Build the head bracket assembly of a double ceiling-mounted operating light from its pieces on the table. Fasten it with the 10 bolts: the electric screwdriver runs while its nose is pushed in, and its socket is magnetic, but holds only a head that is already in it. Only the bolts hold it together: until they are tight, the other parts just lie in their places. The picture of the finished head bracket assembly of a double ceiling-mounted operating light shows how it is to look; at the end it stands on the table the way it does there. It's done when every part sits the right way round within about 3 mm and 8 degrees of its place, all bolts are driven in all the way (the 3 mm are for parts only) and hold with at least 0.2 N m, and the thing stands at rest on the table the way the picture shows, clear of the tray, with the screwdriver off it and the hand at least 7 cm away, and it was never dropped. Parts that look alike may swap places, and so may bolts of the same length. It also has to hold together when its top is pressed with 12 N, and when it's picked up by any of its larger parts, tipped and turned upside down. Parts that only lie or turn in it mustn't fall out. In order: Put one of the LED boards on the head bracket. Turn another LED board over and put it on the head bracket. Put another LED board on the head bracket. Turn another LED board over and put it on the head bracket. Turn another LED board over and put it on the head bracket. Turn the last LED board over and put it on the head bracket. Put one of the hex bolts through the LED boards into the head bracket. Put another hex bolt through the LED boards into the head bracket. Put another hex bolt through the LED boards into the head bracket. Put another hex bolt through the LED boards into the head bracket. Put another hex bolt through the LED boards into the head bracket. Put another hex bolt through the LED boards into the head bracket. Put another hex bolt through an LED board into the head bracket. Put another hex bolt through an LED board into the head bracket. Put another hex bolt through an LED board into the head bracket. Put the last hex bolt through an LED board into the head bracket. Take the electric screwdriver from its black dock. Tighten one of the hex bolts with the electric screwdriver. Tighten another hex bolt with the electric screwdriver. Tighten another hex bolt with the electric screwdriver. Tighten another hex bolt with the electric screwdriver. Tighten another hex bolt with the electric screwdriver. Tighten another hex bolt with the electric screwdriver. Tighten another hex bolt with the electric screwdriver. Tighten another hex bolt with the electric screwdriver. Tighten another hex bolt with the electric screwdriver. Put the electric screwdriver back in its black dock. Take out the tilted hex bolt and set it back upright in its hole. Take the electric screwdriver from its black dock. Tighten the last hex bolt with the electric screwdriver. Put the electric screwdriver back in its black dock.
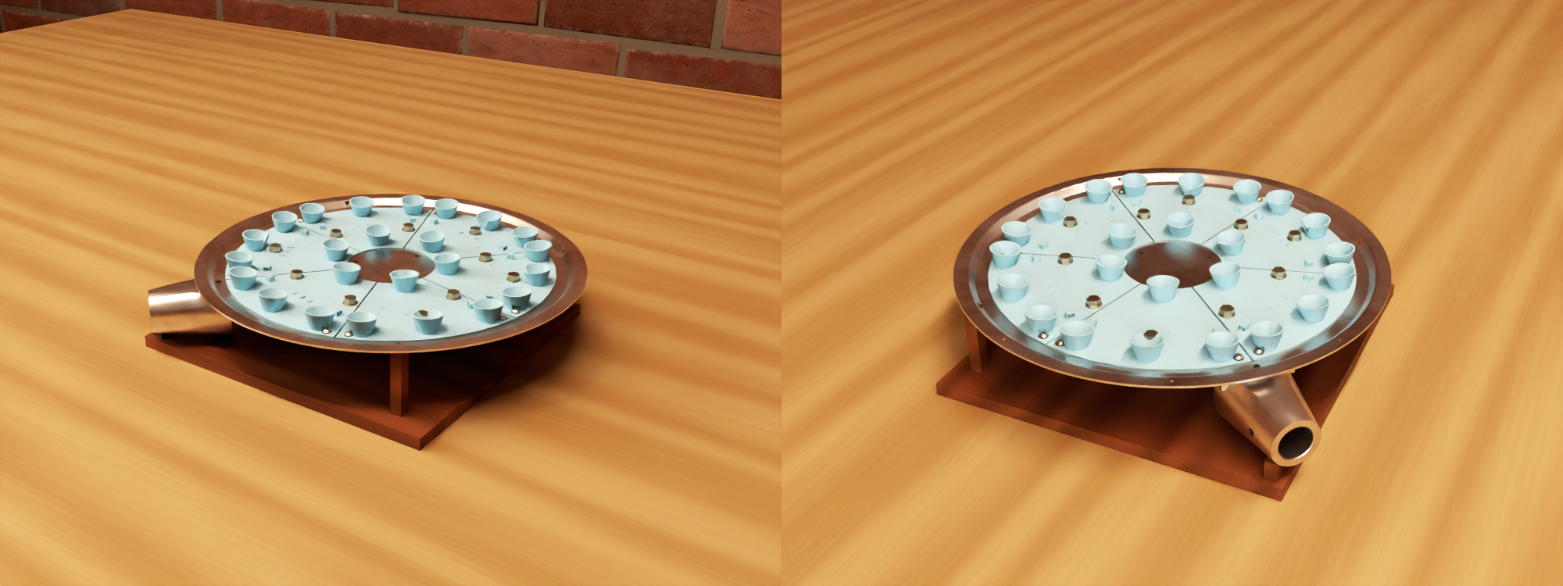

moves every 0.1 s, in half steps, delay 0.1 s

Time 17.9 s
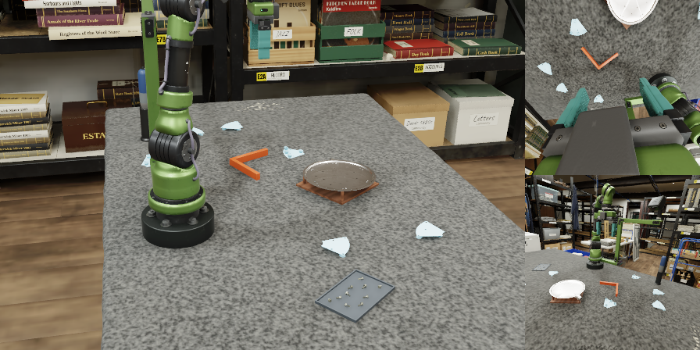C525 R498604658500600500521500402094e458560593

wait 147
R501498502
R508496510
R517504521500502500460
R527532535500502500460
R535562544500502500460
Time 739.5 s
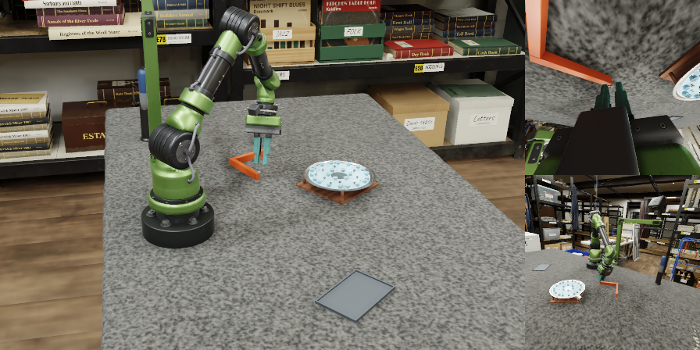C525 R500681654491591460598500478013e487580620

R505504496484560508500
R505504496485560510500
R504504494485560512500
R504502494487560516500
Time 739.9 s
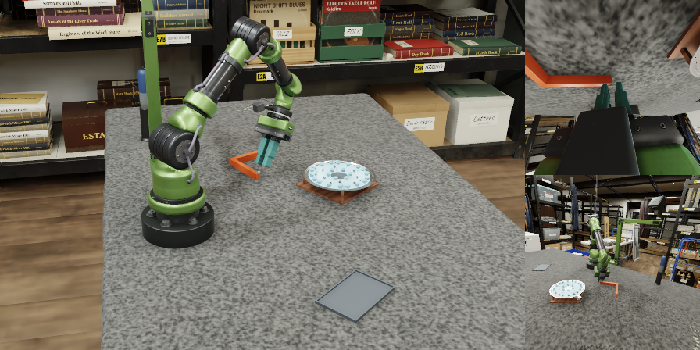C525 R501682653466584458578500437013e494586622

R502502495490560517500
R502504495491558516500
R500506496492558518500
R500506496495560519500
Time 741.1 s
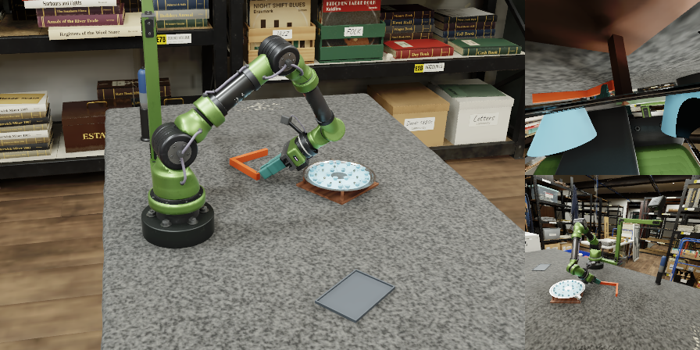C525 R501687651422561511485500401013e509593608

R496504501
hold
hold
hold
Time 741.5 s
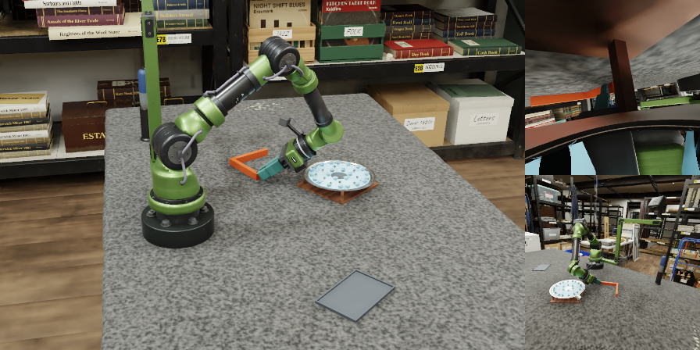C525 R500688652422561511486500401013e509593609

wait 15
R501502497
hold
hold
hold
hold
hold
hold
hold
hold
R500500500500500500496
hold
hold
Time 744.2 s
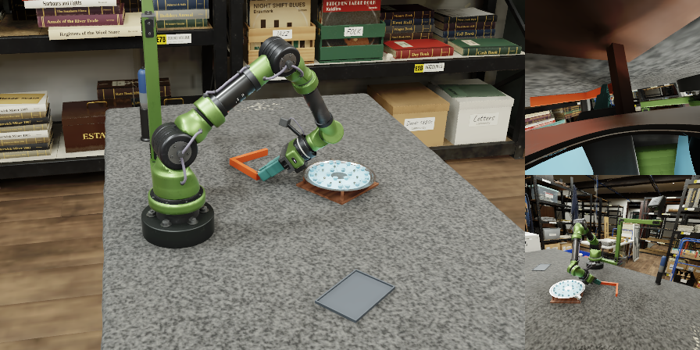C525 R500688651422561511486500401013e509593609

hold
R500500500500500500497
hold
hold
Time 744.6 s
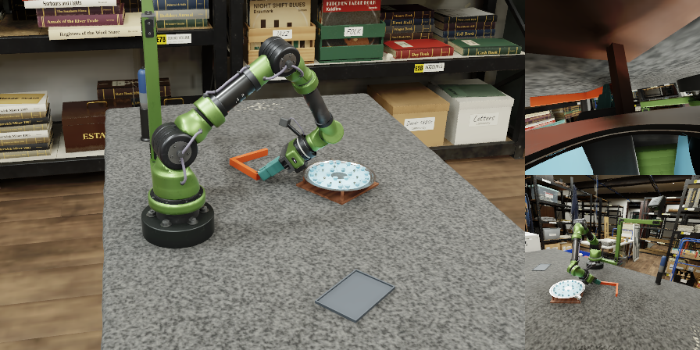C525 R500688651422561511486500401007e509593609

hold
R500500500502500499497
hold
R500500500500500500500
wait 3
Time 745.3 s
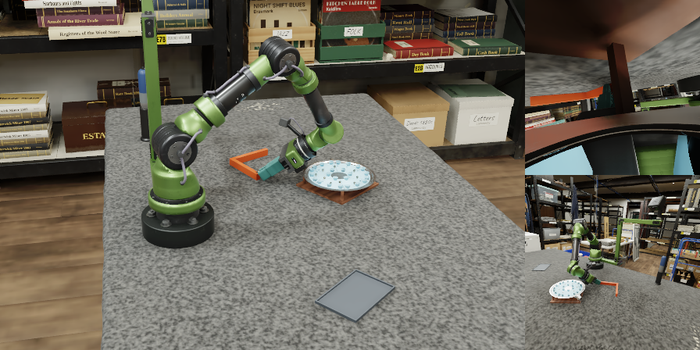C525 R500688651422562511486500401006e509593609

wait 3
R500492500
R502480499500502500500
R510466498498508494500
R521454498497518486500
R535454497496530478500
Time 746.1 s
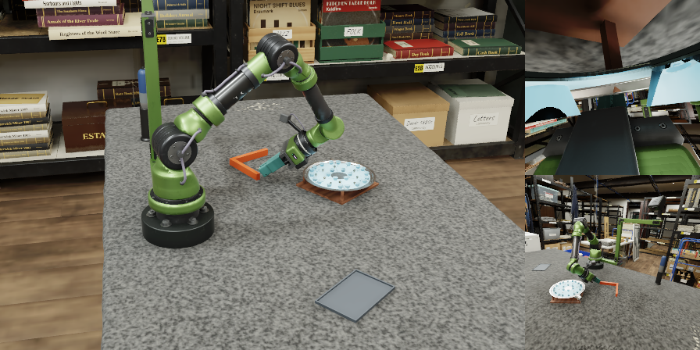C525 R501684651423563513483500401006e507590607

R548460496492538473500
R553470498489542472500
R555476498486544471500
R554482496483544472500
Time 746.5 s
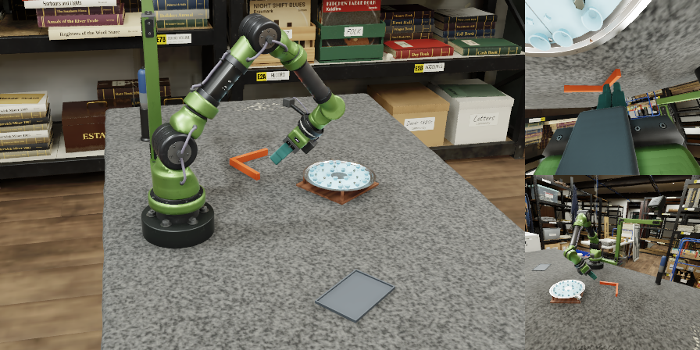C525 R510675651442577527458500409006e497578602

R552486496481542473500
R551488499479542474500
R551490499478544477500
R551492499475544480500
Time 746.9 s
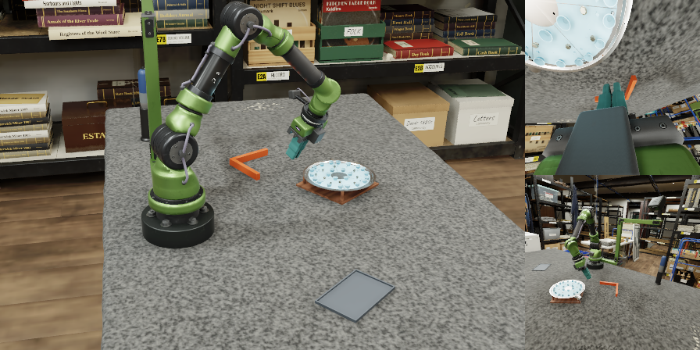C525 R522672650469590530431500428006e487571602

R549492500473542481500
R550492502472542483500
R550492502473544485500
R548496501470544488500
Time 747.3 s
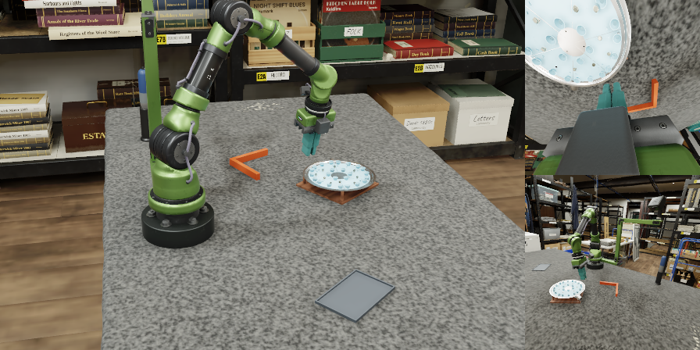C525 R533670650490598517411499454006e483571607

R548496501468544489500
R548498502468544491500
R548500502468544495500
R548504502468544500500
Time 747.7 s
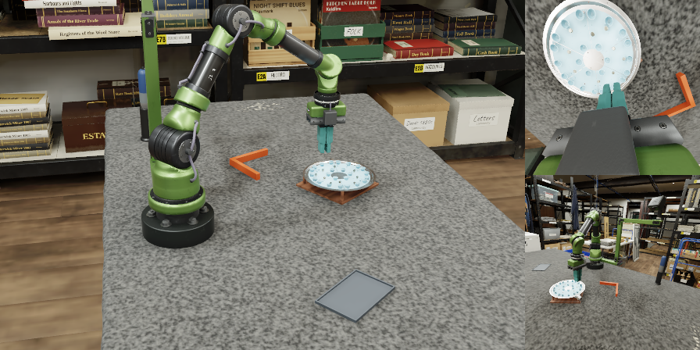C525 R544669650500600495401500485006e483576618

R551506503468544500500
R549514504468540502500
R543524505472538505500
R529532503481528506500
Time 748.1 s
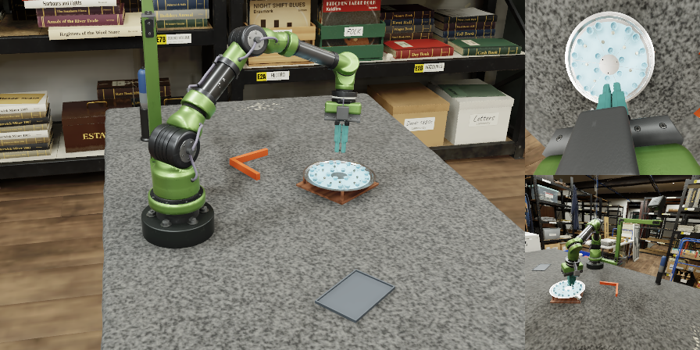C525 R554670651495596472402500518006e493593630

R516532502491514504500
R507522502
R503508501499502498500
R500502500
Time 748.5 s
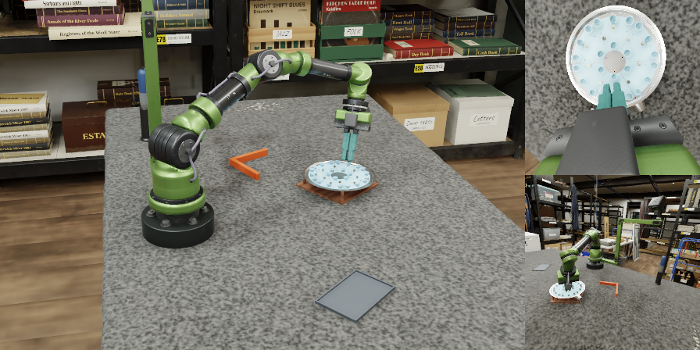C525 R559676651487592464405499531006e500606634

hold
hold
hold
hold
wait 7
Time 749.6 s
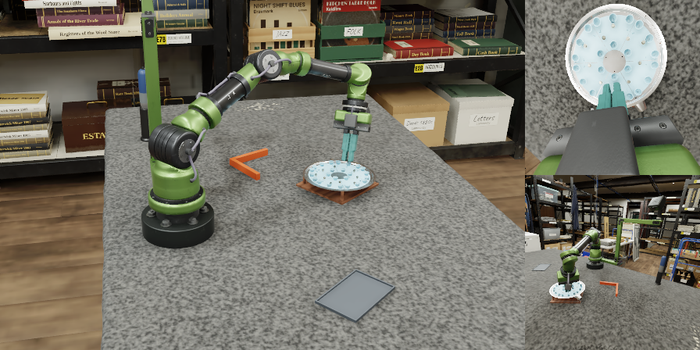C525 R559677651488592464405500532006e500606634

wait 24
R500504500498498501500
R501510502496496500500
R499512503496496500500
R499508503496496500500
R500504500
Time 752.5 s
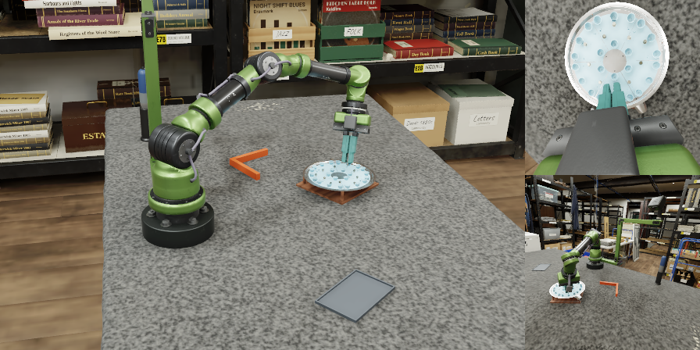C525 R558678652489592461405501530006e500608635

hold
hold
hold
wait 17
R500500500502502499500
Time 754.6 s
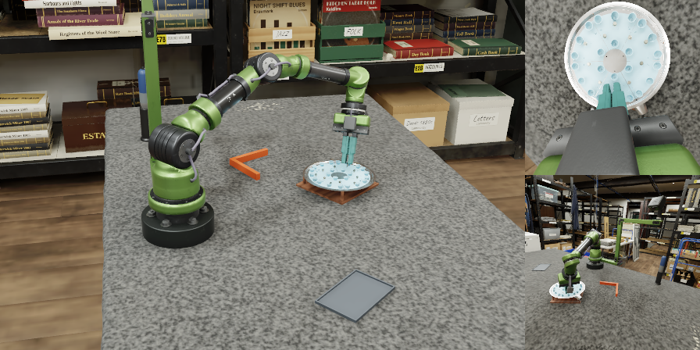C525 R558679652489591460404501529006e500608635

R498500501506508500500
R497500499510510498500
R499500498507508497500
hold
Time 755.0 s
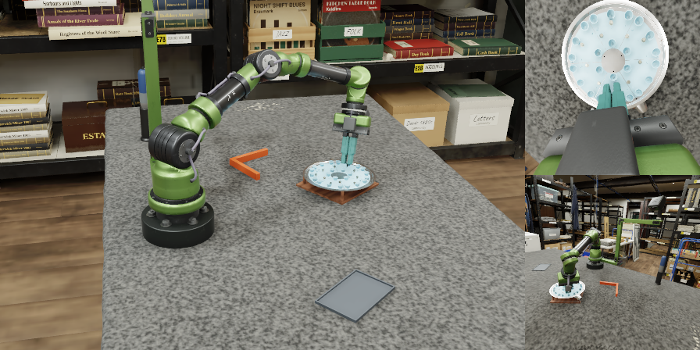C525 R558679651488593465406501534006e500606634

R500500500500500500500
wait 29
R500502500
R500506500
R500508500
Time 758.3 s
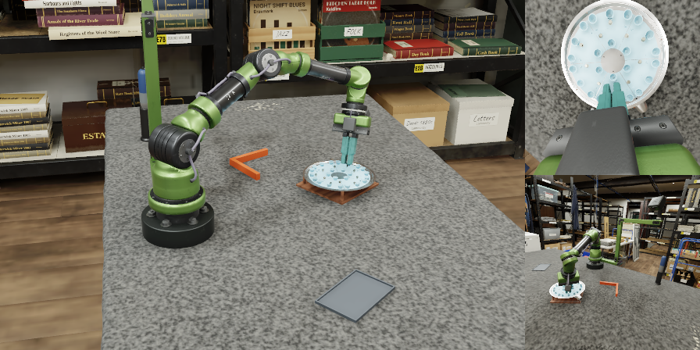C525 R558679651488593466406501534006e500606634

R500506500
R500504500
R500504500
hold
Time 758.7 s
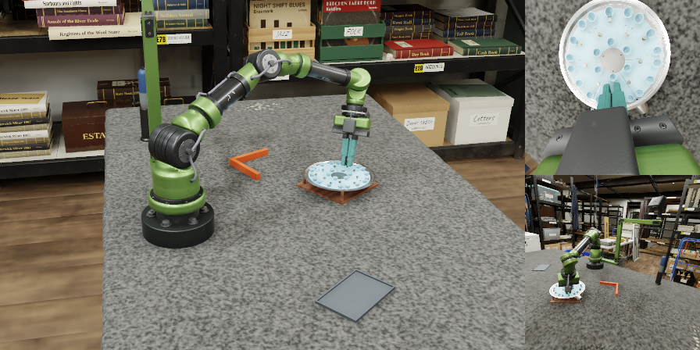C525 R558680651488593466406501534006e500606634

R500502500
R500502500
hold
hold
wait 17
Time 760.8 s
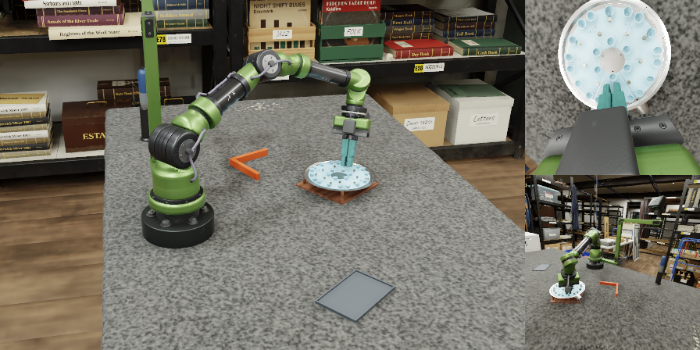C525 R558681651488593466406501534006e500606634

hold
hold
hold
R500500500500500500506
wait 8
Re494504507
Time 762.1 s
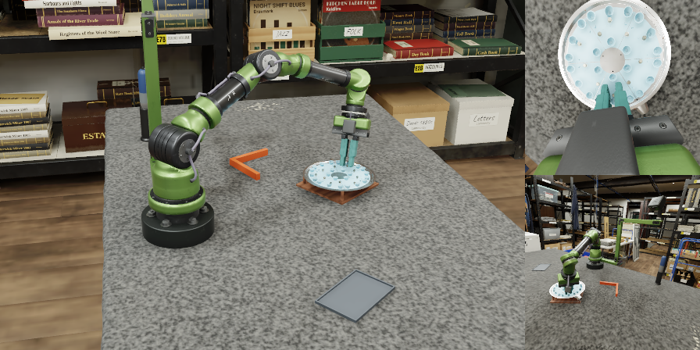C525 R558681651488593466406501534012e500606634

hold
hold
hold
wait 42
R500490500
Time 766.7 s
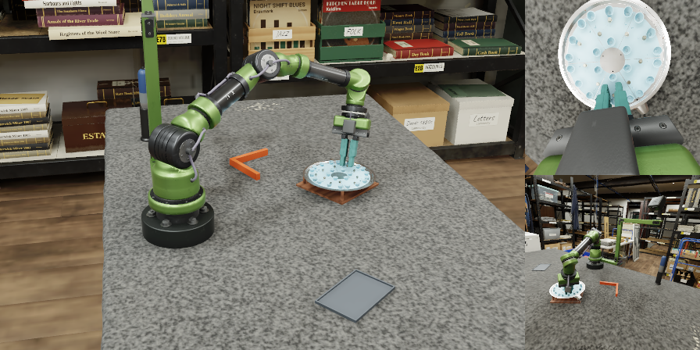C525 R558681651488593466406501534012e499607635

R499478503
R494464511498488501500
R487452520498474501540
R475444536498456501540
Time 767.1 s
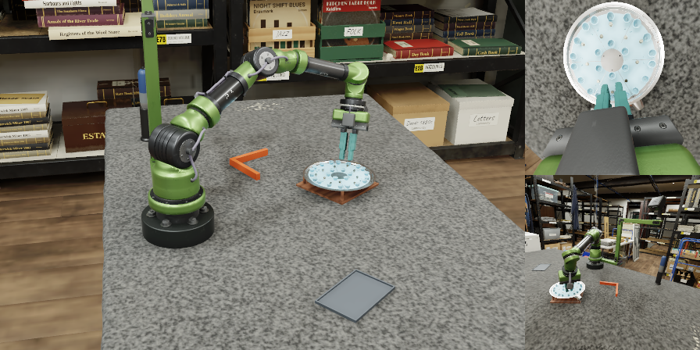C525 R557675653490593464404501528012e498605635

R466446550496440500540
R461452559494434500540
R459458559494432500540
R458464557496432500539
